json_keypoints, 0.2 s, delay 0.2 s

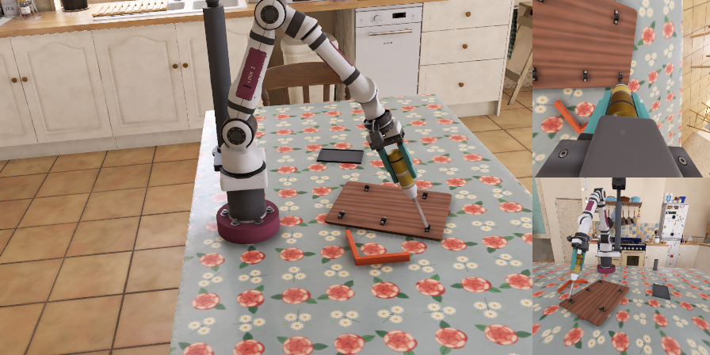R 400 -76 164, 41 -9 -91, 83 -37 41, 36. Camera 45 -1306 819, 1 89 -46, 100 -4 -7
{"arm": {"points": [351.4, -64.7, 272.6, 377.1, -65.5, 152.1, 423.7, -86.5, 175.2]}}

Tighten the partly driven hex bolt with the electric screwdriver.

{"arm": {"points": [359.8, -67.6, 298.2, 365.5, -59.6, 176.4, 406.8, -78.5, 185.9]}}
